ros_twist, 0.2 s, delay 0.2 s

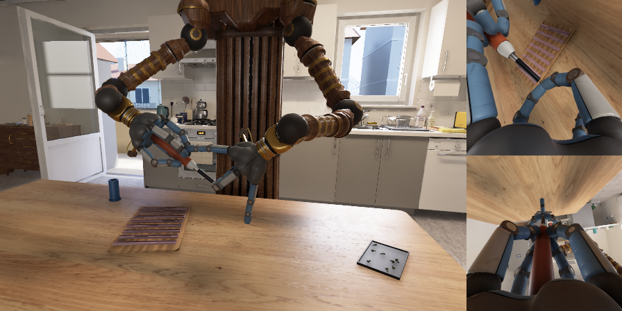R 634 -80 245, -2 82 -58, -59 45 67, 22, tips 0 -25 178, 20 -2 178, 2 17 178, -20 4 177. L 633 26 160, -10 -76 -64, -100 7 6, 0, tips 0 7 163, 135 0 166, 0 -8 163, -140 0 163. Base. Camera 1362 241 408, -96 -21 -20, -22 98 1

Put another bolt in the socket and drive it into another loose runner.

right_twist: {linear: {x: 0.000, y: 0.000, z: 0.000}, angular: {x: 0.00, y: 0.00, z: 0.00}}
right_gripper: {position: 0.007}
right_thumb: {thumb_x: 0.000, thumb_y: 0.000, thumb_z: 0.000}
right_index: {index_x: 0.000, index_y: 0.000, index_z: 0.000}
right_middle: {middle_x: 0.000, middle_y: 0.000, middle_z: 0.000}
right_ring: {ring_x: 0.000, ring_y: 0.000, ring_z: 0.000}
left_twist: {linear: {x: -0.002, y: -0.011, z: 0.007}, angular: {x: 0.00, y: 0.00, z: 0.00}}
left_gripper: {position: 0.000}
left_thumb: {thumb_x: 0.000, thumb_y: 0.000, thumb_z: 0.000}
left_index: {index_x: 0.006, index_y: 0.000, index_z: -0.004}
left_middle: {middle_x: 0.000, middle_y: 0.000, middle_z: 0.000}
left_ring: {ring_x: -0.006, ring_y: 0.000, ring_z: -0.003}
cmd_vel: {linear: {x: 0.000, y: 0.000}, angular: {z: 0.00}}
